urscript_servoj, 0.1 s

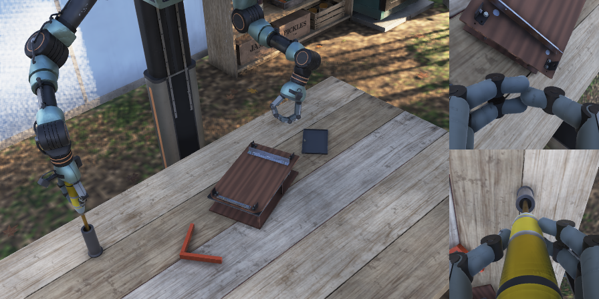R joints -3 59 67 63 -75 151, 367 -642 995, 1 1 -100, -99 -15 -1, 23, tips 0 -20 145, 12 22 147, -12 20 146. L joints 3 0 82 34 -86 49, 431 105 920, 0 -55 -83, -62 -65 43, 0, tips 0 5 128, 12 -4 129, -12 -4 130. Torso joints 943. Base. Camera 1520 -916 2012, -64 45 -63, 62 78 -8
servoj([-0.0574, 1.0297, 1.1650, 1.0968, -1.3071, 2.6310]) # right
rq_move(208) # right
set_thumb([0.000, -0.020, 0.145]) # right
set_index([0.012, 0.022, 0.147]) # right
set_middle([-0.012, 0.020, 0.146]) # right
servoj([0.0548, -0.0025, 1.4264, 0.5911, -1.4953, 0.8498]) # left
rq_move(255) # left
set_thumb([0.000, 0.005, 0.128]) # left
set_index([0.012, -0.004, 0.129]) # left
set_middle([-0.012, -0.004, 0.130]) # left
set_torso([0.943])
set_base([0.000, 0.000, 0.0000])

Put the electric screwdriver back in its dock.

servoj([-0.0042, 0.9548, 1.0788, 1.0226, -1.2847, 2.5756]) # right
rq_move(237) # right
set_thumb([0.000, 0.006, 0.132]) # right
set_index([0.012, -0.001, 0.138]) # right
set_middle([-0.012, 0.000, 0.138]) # right
servoj([0.0543, -0.0018, 1.4267, 0.5924, -1.4951, 0.8494]) # left
set_thumb([0.000, 0.004, 0.127]) # left
set_index([0.012, -0.003, 0.129]) # left
set_middle([-0.012, -0.002, 0.129]) # left
set_base([0.000, 0.000, -0.0002])
